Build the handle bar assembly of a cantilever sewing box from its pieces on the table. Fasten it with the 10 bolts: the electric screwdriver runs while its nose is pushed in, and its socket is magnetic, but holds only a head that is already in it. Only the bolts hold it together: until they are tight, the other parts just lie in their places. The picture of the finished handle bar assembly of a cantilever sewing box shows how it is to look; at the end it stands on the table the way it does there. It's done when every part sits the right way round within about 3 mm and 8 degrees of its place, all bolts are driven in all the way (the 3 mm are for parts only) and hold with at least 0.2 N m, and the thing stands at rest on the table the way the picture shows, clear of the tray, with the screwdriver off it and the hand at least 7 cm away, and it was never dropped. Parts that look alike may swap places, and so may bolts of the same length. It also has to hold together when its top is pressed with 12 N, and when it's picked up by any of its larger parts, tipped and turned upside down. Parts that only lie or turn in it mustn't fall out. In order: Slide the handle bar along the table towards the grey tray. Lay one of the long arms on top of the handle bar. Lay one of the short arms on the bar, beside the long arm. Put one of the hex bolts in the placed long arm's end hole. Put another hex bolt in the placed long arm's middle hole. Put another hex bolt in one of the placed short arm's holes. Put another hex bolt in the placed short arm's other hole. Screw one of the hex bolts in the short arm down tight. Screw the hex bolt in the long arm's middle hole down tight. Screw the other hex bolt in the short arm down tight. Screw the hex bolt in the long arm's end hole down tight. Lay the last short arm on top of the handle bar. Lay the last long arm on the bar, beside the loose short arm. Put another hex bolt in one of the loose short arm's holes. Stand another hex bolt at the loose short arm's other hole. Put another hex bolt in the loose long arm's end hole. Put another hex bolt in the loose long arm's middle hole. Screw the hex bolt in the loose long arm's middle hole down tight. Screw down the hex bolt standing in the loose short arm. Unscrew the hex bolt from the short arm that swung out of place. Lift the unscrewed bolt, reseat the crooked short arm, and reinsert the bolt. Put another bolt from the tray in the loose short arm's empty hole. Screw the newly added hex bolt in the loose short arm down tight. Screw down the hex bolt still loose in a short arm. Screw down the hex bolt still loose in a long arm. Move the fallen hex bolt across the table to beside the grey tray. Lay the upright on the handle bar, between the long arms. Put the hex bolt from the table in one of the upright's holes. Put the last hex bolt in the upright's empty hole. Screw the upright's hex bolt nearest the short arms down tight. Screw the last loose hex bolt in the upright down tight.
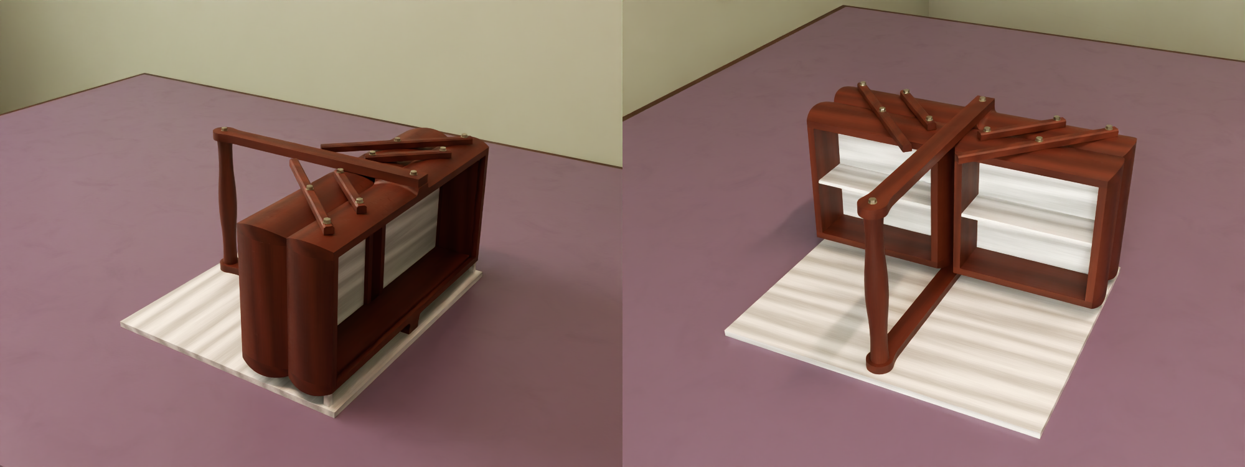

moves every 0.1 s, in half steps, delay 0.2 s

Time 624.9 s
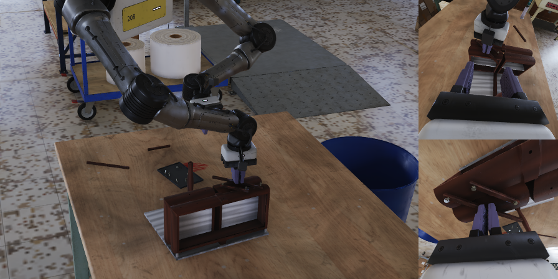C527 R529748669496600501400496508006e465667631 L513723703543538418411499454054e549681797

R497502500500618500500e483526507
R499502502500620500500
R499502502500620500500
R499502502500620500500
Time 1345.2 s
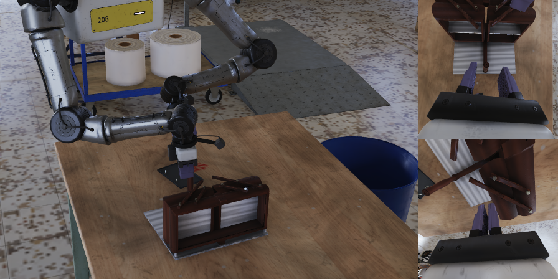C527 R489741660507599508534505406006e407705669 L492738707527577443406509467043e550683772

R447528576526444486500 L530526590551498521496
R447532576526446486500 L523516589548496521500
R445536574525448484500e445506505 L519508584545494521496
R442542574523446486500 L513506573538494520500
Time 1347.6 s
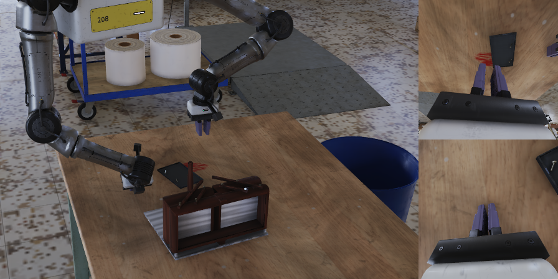C527 R447786719480571567595496532006e386711682 L502744741502600503406503467014e562666785

hold
L500500500500500500496
hold
hold
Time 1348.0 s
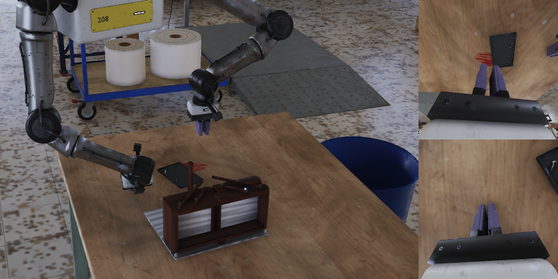C527 R447786719480571567595496532006e386711682 L502744741502600503406503467008e562666785

hold
R500502500500500500514
R500502500500500500508
hold
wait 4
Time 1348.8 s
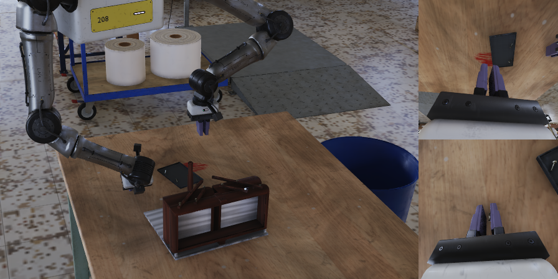C527 R447787720480571567595496532014e386711682 L502744741502600503406503467008e562666785

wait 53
R500496500
R500486500
R501466498
R504442493500500500506
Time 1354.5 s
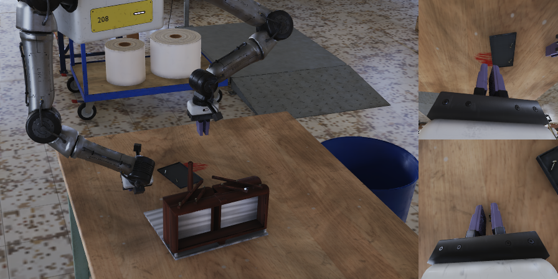C527 R447785719480571567595496532014e386711682 L502744741502600503406503467008e562666785

R509432487501496496500
R512438481501488490500e492492466
R518450473500474482500
R527462460501458469500
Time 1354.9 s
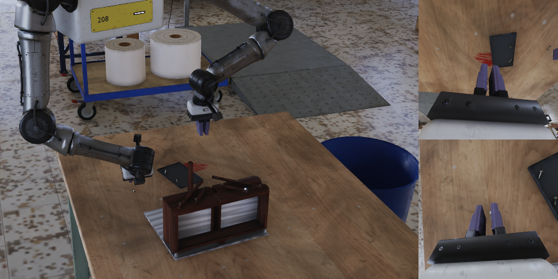C527 R448774717481572567594494534020e382709677 L502744741502600503406503467008e562666785

R533470457500450460500
R533478457499448459500
R531484458500448460500
R533484457500448460500
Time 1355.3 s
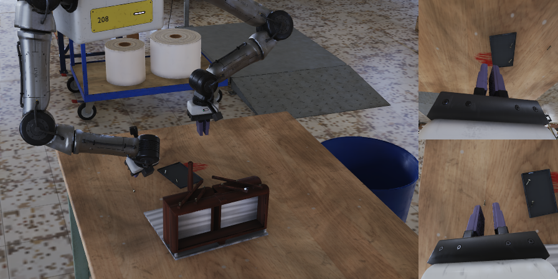C527 R455765709479578559571470564020e387706668 L502744740502600503406503467008e562666785

R531482458500446460500 L484512494
R530480460501444463500 L457530486
R527480460499444465500 L432544480
R529482461498444466500 L421550475503502500500
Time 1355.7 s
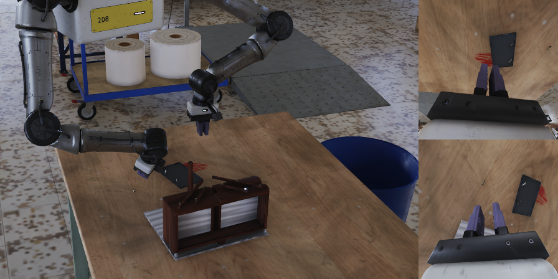C527 R461761700480584551528455585020e392702659 L498747739502600503406503467008e560670782

R529482461498444469500 L418550473
R529478461497444470500 L416550471
R529476461497442470500 L415552476
R527476463497440473500 L414552477
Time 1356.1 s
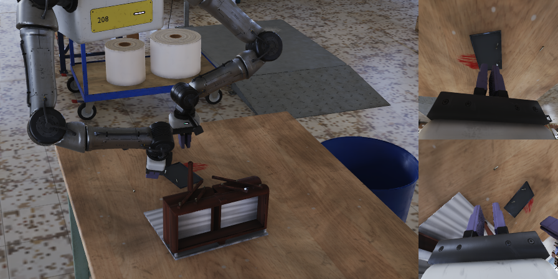C527 R467756692482590541480456588020e397697651 L481758733503600504405504468008e548686770

R526476462496440475500 L418550475
R527478460494440476500 L419548474
R524476460493438478500 L420548472
R526472462494438479500 L422550474497498500500
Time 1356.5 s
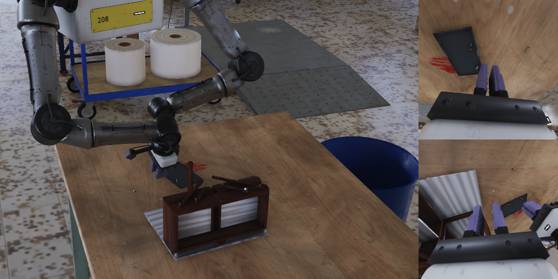C527 R472751683484594530435467569020e402691644 L462770728503600504405504468008e532698761

R526472462495438482500 L433544479
R523472462493438483500 L447534485
R522470463492438485500 L464522490
R520470462491438486500 L477514490
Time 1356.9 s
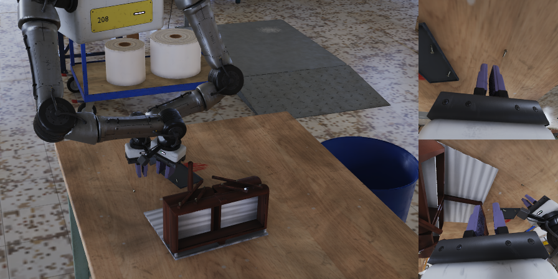C527 R476746676486597519410480537020e407684637 L449778724503600503406504467008e517705755

R522470463491438486500e518456468 L488508495
R520472465491440486500 L496502499499500502500
R518476468491450489500 L500500500
R515482474494460492500
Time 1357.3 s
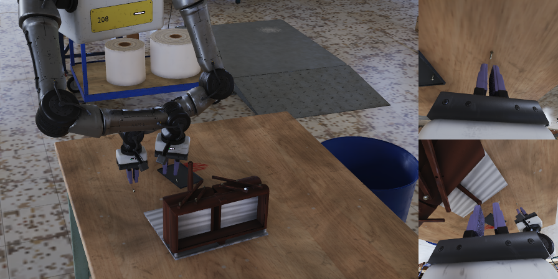C527 R480740667491599507401491493020e411675630 L444781722503600503406504467008e513706754

R512486481495470493500
R505492488497480497500
R502496494498490499500
hold
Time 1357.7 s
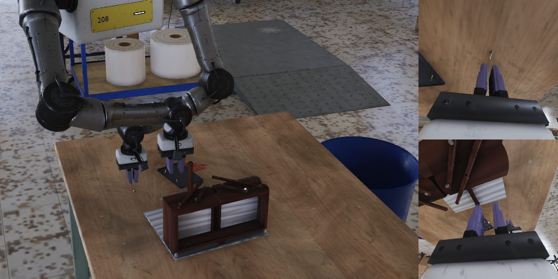C527 R482737661496600500406496466020e412671628 L444781722502600503406503467008e513706754

hold
hold
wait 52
L500504500504500501500
L500508500509498502500
